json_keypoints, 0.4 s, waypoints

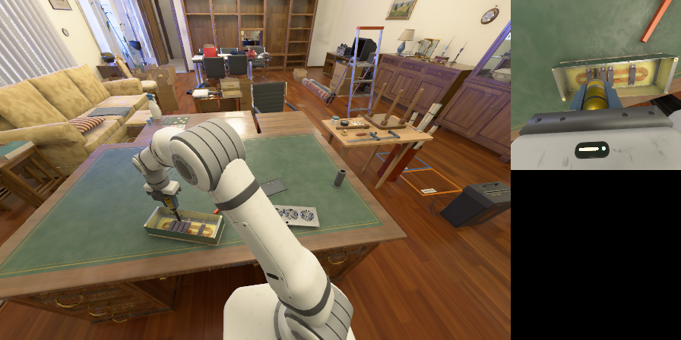R 471 428 145, 0 1 -100, -29 -96 -1, 32. Base. Camera 6 139 709, 74 -9 -66, -12 -99 0
{"arm": {"points": [470.6, 426.4, 265.4, 478.6, 452.6, 145.6, 463.6, 402.4, 145.1]}, "base": [0.0, 0.0, 0.000]}

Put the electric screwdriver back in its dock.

{"arm": {"points": [470.7, 427.1, 270.5, 473.8, 437.5, 150.5, 468.1, 418.3, 150.4]}, "base": [-0.1, 0.0, 0.000]}
